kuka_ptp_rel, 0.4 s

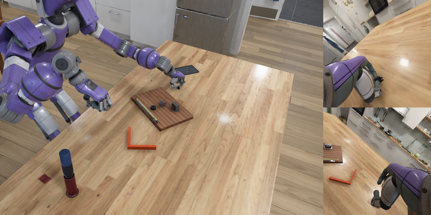R joints 78 54 -17 115 63 -99 23, 514 -285 1037, 0 0 -100, 98 18 0, 10, tips 17 29 107, 18 65 108, 7 43 75, -10 40 66. L joints 63 37 -29 78 7 -82 73, 594 408 760, 3 5 -100, -54 -84 -6, 2, tips 18 -34 106, 19 -57 108, 6 -45 63, -10 -42 56. Torso joints 384. Base. Camera 1028 -965 1717, -28 74 -62, 91 41 8

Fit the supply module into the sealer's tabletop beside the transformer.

R: GRIP(9.4)
L: PTP_REL {A1 0.33, A2 0.34, A3 0.33, A4 1.35, A5 0.36, A6 -1.48, A7 -0.42}
L: GRIP(0.0)
